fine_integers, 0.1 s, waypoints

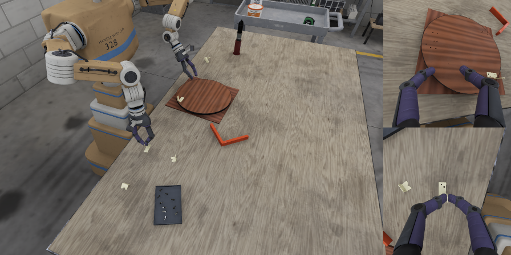R 449 -404 54, 14 -13 -98, -99 -7 -13, 0, tips 0 -6 145, 0 6 146. L 462 117 66, 65 -22 -73, 0 -96 29, 50, tips 0 34 146, 0 -33 147. Base. Camera 868 -956 824, -25 65 -71, 93 37 1
44868,-40437,5409,-22786,21409,-2983,0,0,-640,14546,0,625,14611,46158,11684,6570,26864,1391,9885,4982,0,3385,14638,0,-3256,14684,0,0,0

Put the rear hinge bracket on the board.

46245,-37501,5802,-15849,26243,-1976,0,0,290,14084,0,-829,13881,46159,11687,6559,26857,1602,9842,4933,0,3387,14637,0,-3293,14690,-33,23,2
